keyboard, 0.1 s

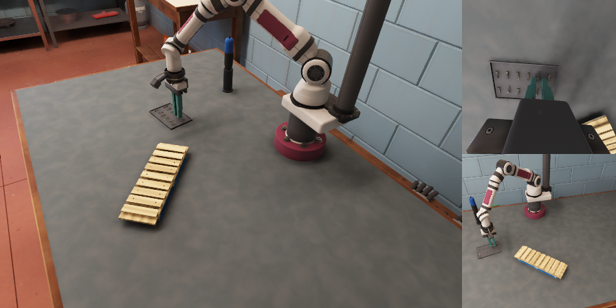R -168 658 976, 0 100 0, 65 0 -76, 10. Camera 685, 3 66 75, 100 -4 0

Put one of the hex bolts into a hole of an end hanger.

> f3
